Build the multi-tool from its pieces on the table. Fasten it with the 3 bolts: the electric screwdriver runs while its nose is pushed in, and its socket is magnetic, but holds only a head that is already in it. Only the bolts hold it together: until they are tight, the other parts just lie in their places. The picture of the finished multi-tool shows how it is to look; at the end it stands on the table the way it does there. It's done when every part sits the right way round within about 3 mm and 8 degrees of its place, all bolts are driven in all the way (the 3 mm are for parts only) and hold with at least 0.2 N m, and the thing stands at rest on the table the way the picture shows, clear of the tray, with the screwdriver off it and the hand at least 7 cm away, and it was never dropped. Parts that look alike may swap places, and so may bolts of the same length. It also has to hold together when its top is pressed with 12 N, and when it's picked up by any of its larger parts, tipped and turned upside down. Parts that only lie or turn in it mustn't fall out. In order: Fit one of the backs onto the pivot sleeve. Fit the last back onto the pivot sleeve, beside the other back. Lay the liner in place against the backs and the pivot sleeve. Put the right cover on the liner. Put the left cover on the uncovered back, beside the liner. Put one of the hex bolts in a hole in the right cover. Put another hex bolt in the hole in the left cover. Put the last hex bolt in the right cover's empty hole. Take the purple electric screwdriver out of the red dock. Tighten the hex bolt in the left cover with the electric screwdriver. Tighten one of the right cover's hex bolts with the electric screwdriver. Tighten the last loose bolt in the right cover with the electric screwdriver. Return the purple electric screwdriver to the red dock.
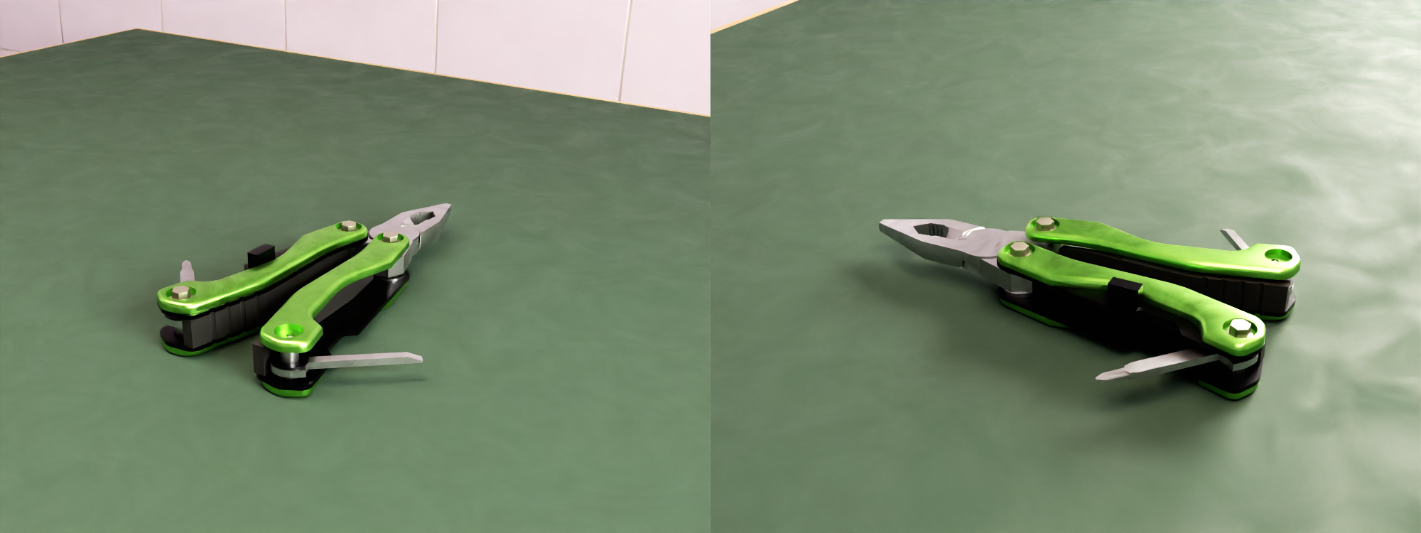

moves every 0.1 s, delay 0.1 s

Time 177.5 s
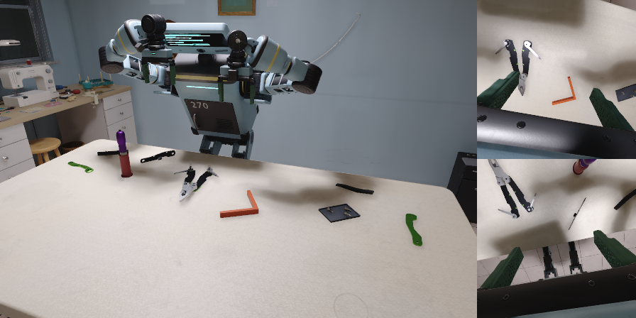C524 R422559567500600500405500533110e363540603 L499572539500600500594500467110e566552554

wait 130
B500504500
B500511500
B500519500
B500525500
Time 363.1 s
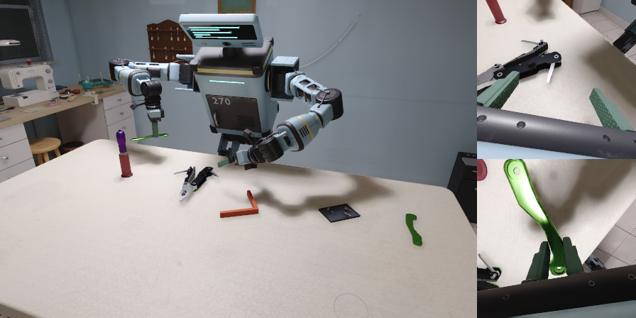C524 R409624589499600499457501590021e355555639 L493630529435551557573522564110e587573540

R540499470500487500500
R541499470500487500500
R543500468500488500500e529495448
R542500467499488500500 Le501499498
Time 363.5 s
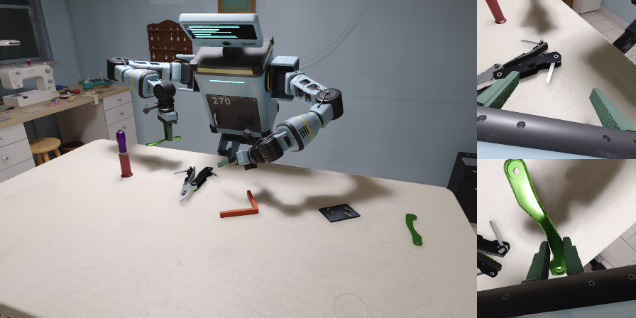C524 R426624576499600500441500581021e366552614 L493630529435551557573522564110e586573540

R542499466499487499500e534496456
R540501469500487500500 Le504505498
R541496466499488500500e537496463
R540503470500488500500
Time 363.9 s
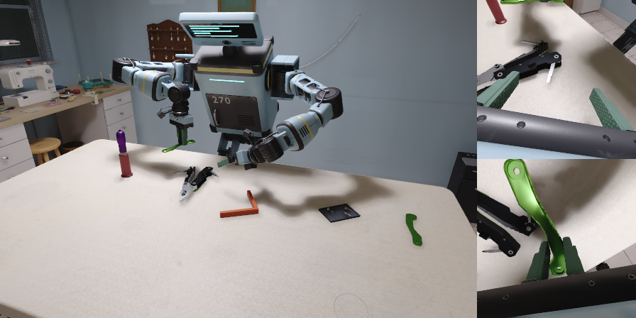C524 R444624562499600500427500568021e381552596 L493630529435551557573522564110e587574540

R540498468499487500500
R540501470500487500500
R540503470500488500500
R539504470499488500500e541505479
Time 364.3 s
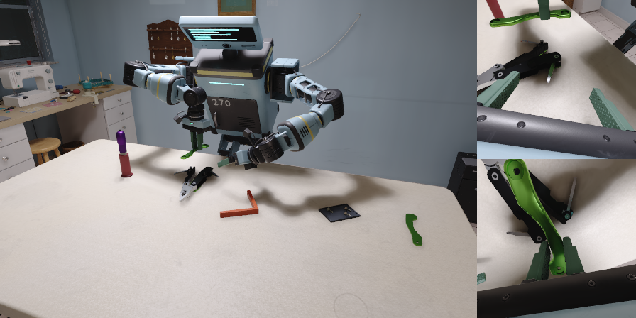C524 R462624548499600500415500553021e399554583 L493630529435551557573522564110e587574540

R532510475499489500500 Le499498500
R525516481500492500500
R515519488499496499500
R506522495
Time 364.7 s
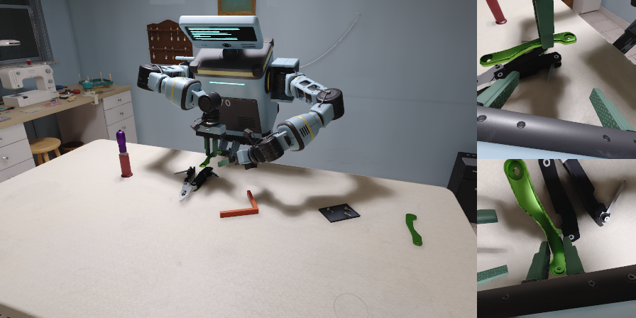C524 R475629538499600499409500541021e412558578 L493630529435551557573522564110e587573540

R501511498
R500505500
hold
hold
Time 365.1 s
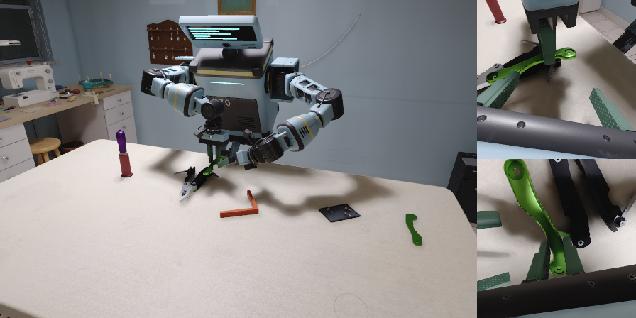C524 R476633537500600499409500541021e413560578 L493630529435551557573522564110e587573540

hold
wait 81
R498500501
R493502502500499501500
R487505502
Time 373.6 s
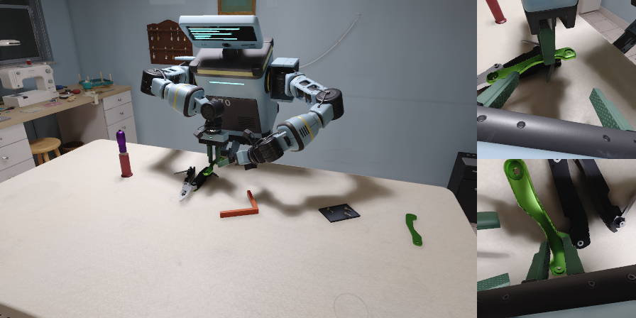C524 R475633538500600499409500541021e412560578 L493630529435551557573522564110e587573540

R481508502501500501500
R478510503501501501500
R479511504501501501500
R484512504501500501500
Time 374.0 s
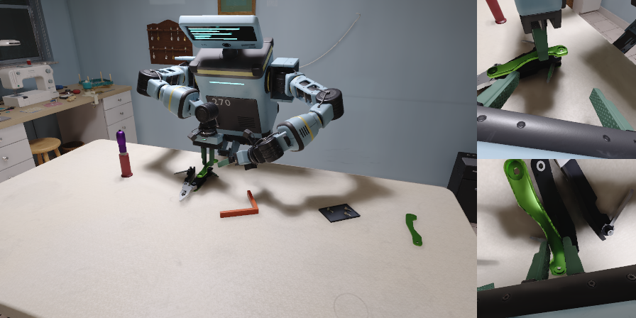C524 R467637539498600499409498541021e406561580 L493630529435551557573522564110e587573540

R491511502500500501500
R496510500
R498509500
R499507500
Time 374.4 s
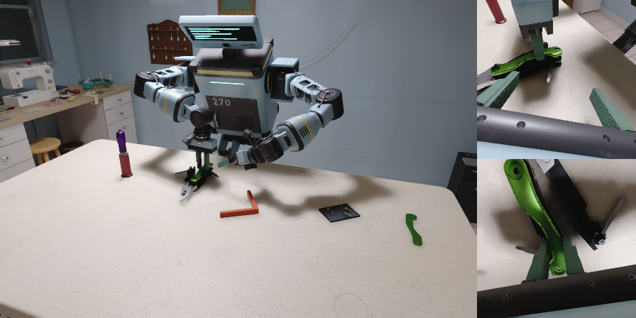C524 R464642539497600500409497541021e404564580 L493630529435551557573522564110e587573540

R500504500
R501502500
hold
R500500499
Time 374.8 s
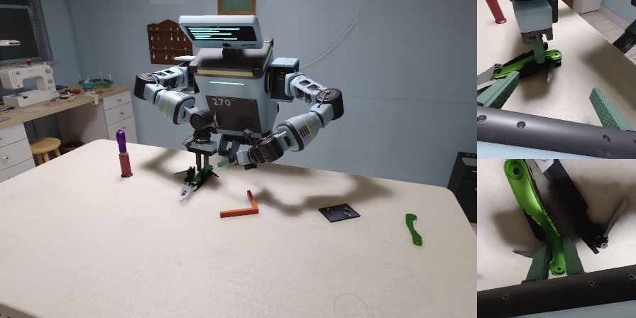C524 R464644539497600500409497541021e405564580 L493630529435551557573522564110e587573540

R500501499
R500502500
R500502500
R500502500
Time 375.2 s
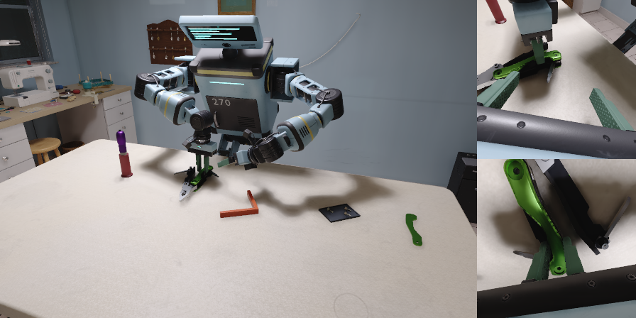C524 R464644539497600500409497541021e405565580 L493630529435551557573522564110e587573540

hold
hold
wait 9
R500502501500500500515
R500502501500500500507
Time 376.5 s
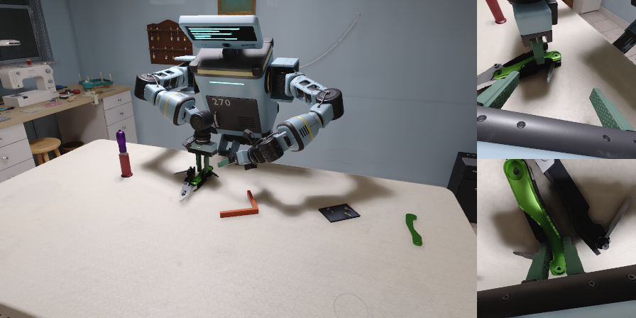C524 R464644539497600500409497541023e405565580 L493630529435551557573522564110e587573540

R500501500
hold
R499499500
R499492500
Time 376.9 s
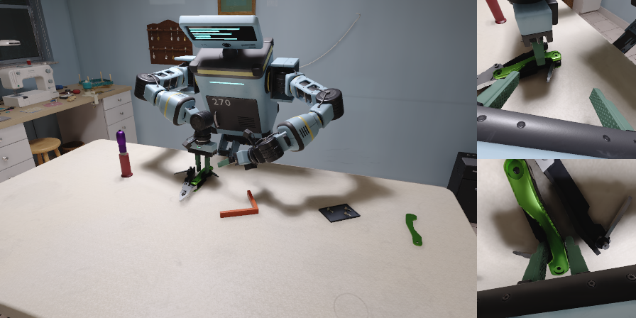C524 R464644539497600500409498541028e404565580 L493630529435551557573522564110e587573540

R500482501500499500506
R500471500
R500467499500500500504
R500472499
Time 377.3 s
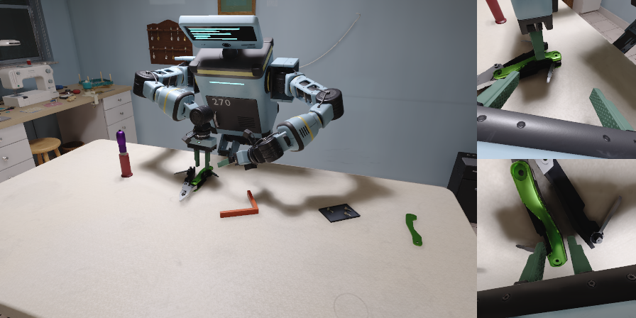C524 R463635539497600499409498540038e403559581 L493630529435551557573522564110e587573540

R500481500
R500491500
R500497500
hold
